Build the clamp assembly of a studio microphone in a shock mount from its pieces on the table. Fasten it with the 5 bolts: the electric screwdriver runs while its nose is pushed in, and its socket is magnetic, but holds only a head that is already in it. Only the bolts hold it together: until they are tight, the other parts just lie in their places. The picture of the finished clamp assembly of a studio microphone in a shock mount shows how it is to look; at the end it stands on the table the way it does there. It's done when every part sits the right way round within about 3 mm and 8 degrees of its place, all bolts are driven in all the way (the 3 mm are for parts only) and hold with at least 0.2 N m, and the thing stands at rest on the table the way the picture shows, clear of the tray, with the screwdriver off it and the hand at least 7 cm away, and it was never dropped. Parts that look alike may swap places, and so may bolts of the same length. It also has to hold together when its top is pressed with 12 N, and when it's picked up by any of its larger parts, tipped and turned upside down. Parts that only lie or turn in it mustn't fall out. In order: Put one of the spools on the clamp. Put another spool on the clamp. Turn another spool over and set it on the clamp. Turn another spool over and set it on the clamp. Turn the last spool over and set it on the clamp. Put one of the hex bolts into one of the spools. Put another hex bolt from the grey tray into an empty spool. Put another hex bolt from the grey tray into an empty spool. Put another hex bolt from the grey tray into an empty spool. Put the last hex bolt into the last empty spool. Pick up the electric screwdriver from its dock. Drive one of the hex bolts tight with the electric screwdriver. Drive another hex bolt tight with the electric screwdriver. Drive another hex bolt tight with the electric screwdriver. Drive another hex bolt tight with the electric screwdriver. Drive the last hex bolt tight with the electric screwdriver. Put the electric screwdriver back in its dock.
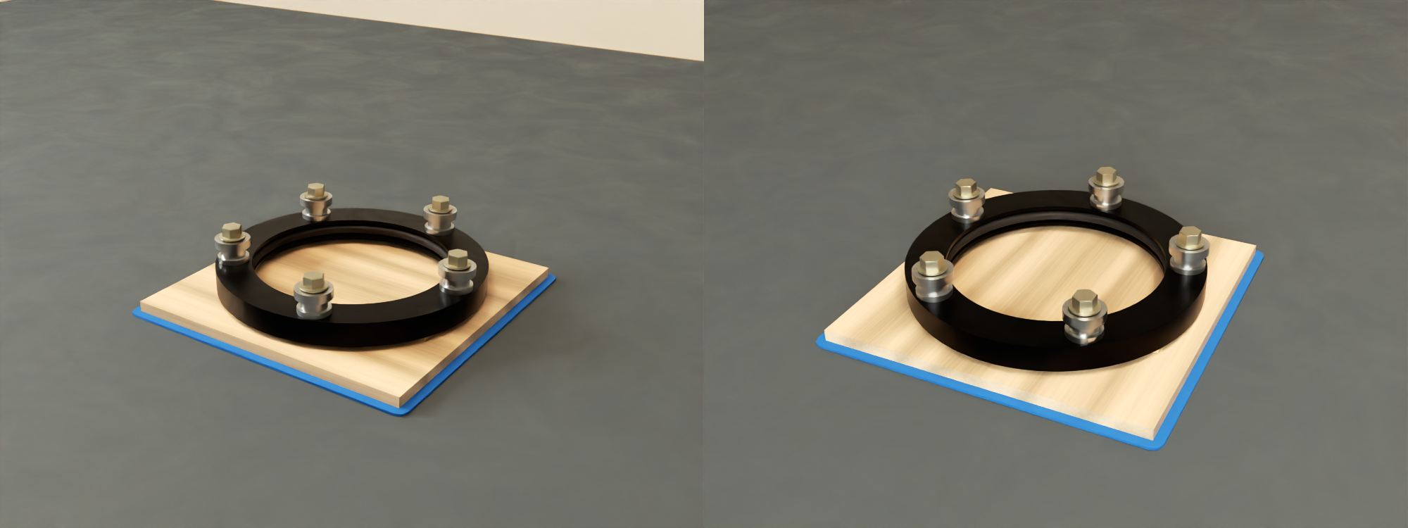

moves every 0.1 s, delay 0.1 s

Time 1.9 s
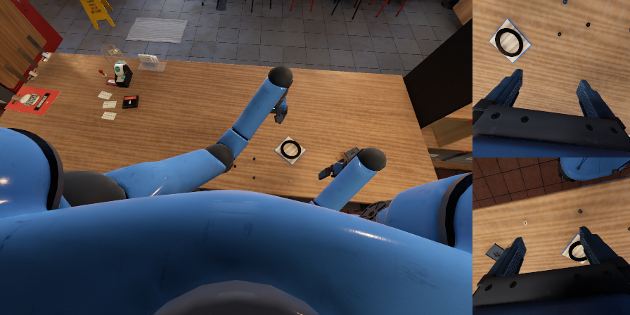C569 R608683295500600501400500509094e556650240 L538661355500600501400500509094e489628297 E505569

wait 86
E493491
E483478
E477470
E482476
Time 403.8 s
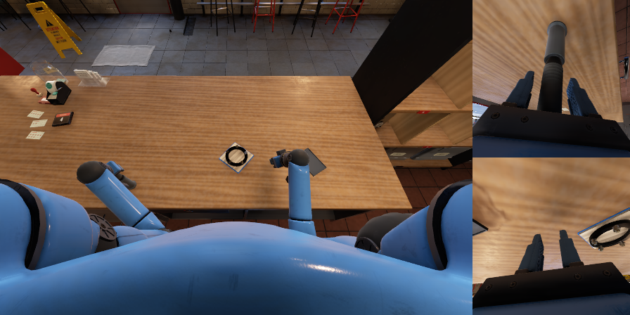C562 R552695347484589543406500466030e557652243 L368676321463587534432500427058e444652250 E500562

L514483487
L514482487
L512485489
L510489491
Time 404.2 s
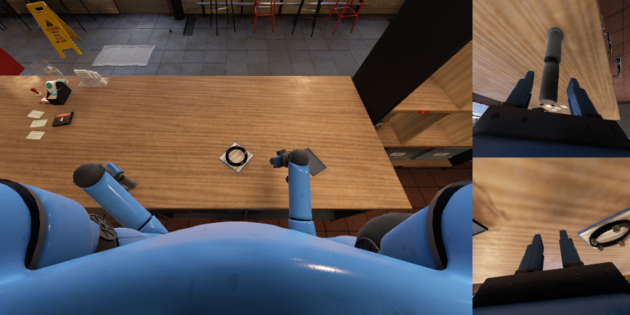C562 R552695347484589543406500466030e557652244 L373669315463587534432500427058e448652246 E500562

L506492494
L504495497
hold
hold
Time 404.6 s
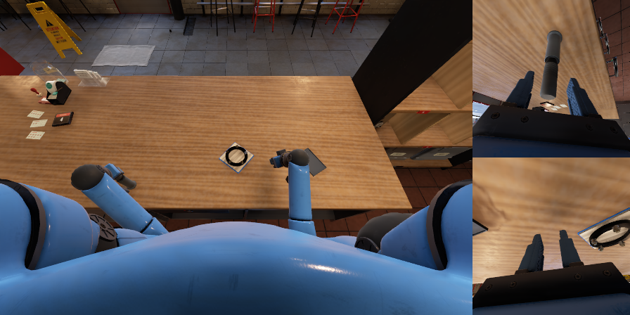C562 R552695347484589543406500466030e557652243 L376666314463587534432500427058e449652245 E500562

L500500499
hold
hold
hold
hold
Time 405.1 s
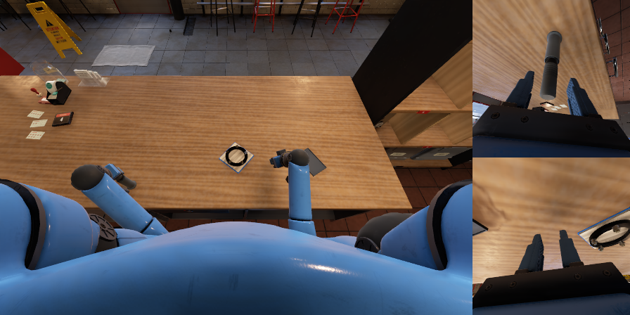C562 R552695347484589543406500466030e557652243 L376666313463587534432500427058e449652245 E500562

hold
hold
hold
hold
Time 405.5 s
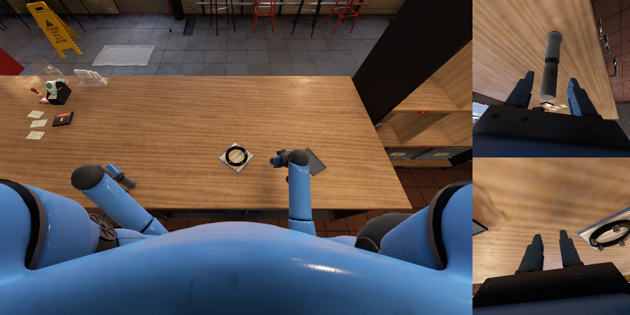C562 R552695347484589543406500466030e557652243 L376666313463587534432500427058e449652245 E500562

hold
hold
hold
hold
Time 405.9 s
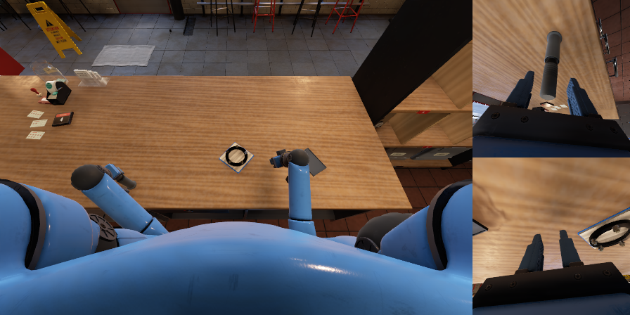C562 R552695347484589543406500466030e557652243 L376666313463587534432500427058e449652245 E500562

done
